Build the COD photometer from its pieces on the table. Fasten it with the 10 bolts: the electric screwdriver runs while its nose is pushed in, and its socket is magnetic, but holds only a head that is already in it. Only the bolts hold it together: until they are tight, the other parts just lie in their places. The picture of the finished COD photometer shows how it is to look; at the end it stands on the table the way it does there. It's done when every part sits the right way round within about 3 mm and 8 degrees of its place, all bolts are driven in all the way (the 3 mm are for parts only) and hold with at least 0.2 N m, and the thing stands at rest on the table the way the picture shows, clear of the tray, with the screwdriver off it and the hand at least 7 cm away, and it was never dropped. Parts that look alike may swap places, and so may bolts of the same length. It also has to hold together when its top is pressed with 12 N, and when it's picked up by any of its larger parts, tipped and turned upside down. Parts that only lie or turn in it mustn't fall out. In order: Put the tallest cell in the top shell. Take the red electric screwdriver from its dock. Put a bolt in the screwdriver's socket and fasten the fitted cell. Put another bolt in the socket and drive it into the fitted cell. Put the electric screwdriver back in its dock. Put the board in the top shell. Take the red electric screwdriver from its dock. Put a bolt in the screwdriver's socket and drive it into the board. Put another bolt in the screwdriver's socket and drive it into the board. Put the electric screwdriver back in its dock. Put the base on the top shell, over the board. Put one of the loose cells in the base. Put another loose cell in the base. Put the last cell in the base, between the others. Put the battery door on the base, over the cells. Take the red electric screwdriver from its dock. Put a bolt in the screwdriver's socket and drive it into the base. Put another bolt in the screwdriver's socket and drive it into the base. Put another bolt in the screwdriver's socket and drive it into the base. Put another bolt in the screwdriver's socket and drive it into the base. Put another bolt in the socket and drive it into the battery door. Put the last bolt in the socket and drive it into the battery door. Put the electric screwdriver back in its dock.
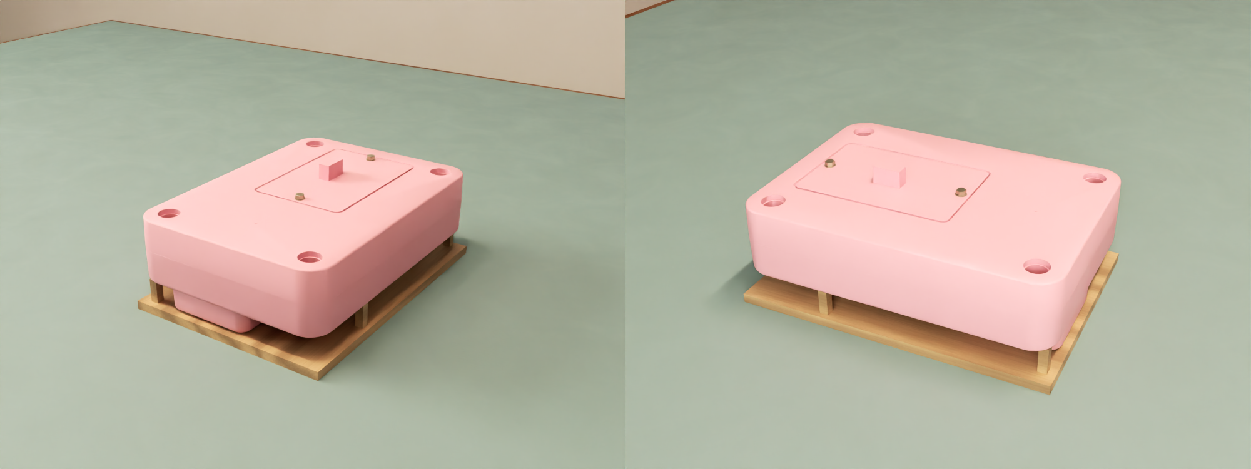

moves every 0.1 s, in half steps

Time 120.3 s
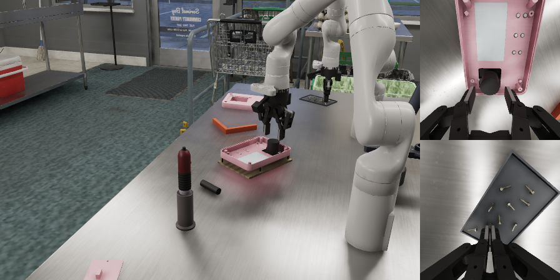C524 R635645703500600501519500598002e622497665 L552628554501600500436501576053e589495510

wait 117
L498498496
L490488487500506500500
L480474474500512500500
L470460458500520500500e489472460
L463452444500528500500
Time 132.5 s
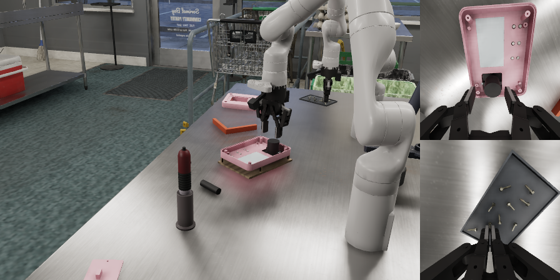C524 R635645703500600501519500598002e622497665 L548623549501600500442501582053e588491505

L452446433499532502500
L450446429500532500504
L448448424500534500500
L446450423500536500500
L448452422499536502497
